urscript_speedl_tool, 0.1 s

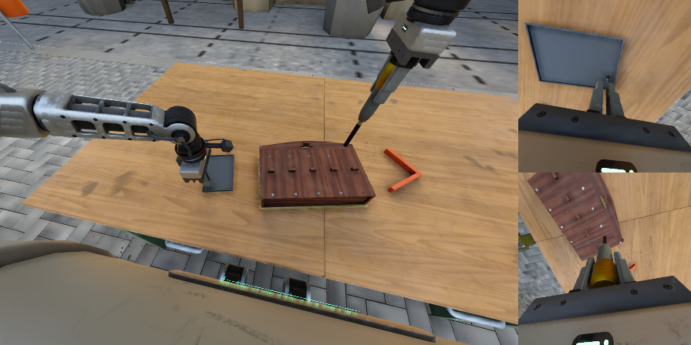R 260 204 357, -5 100 1, 20 0 98, 34. L -162 444 285, 0 100 0, -3 0 -100, 7. Base. Head 11 55. Camera 1241, 0 82 58, 100 0 0

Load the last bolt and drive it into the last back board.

speedl(in_tool([-0.050, 0.014, 0.070, 0.02, -0.13, 0.00]), a=5) # right
rq_move(198) # right
speedl(in_tool([0.000, 0.000, 0.000, 0.00, 0.00, 0.00]), a=5) # left
rq_move(235) # left
set_base([0.000, 0.000, 0.00])
set_head([0.00, 0.00])
